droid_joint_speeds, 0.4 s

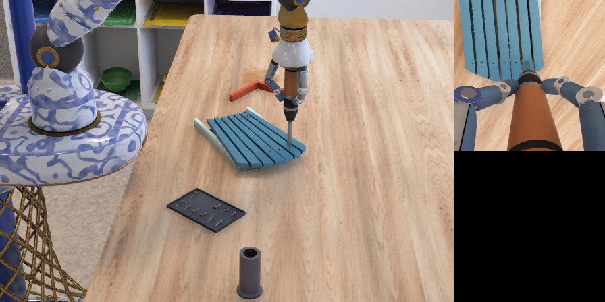R joints 4 37 24 91 -12 53 22, 556 135 173, 2 9 -100, 100 1 2, 29, tips 0 -23 146, 20 13 146, -17 11 145. Torso joints 528. Base. Camera 536 -1465 903, -7 87 -48, 100 8 0

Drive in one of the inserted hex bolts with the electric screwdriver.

[-0.09, -0.05, -0.15, -0.01, 0.13, 0.02, -0.10, 0.90, 0.000, 0.000, 0.000, 0.000, 0.000, 0.000, 0.000, 0.000, 0.000, -0.001, 0.000, 0.000, 0.000]
